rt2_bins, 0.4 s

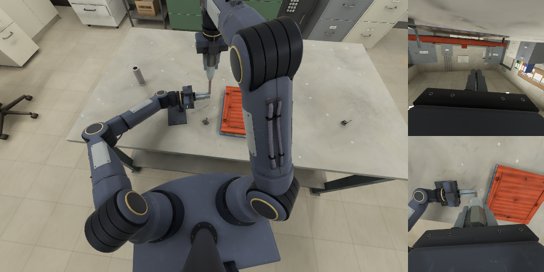R 559 -121 263, 0 0 -100, -1 -100 0, 34. L 559 -112 92, -2 -100 -1, 100 -2 0, 2. Base. Camera 37 -10 689, 45 -7 -89, -16 -99 0

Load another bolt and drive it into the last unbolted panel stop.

0 128 128 132 128 128 128 253 128 128 128 128 128 128 255 128 128 128
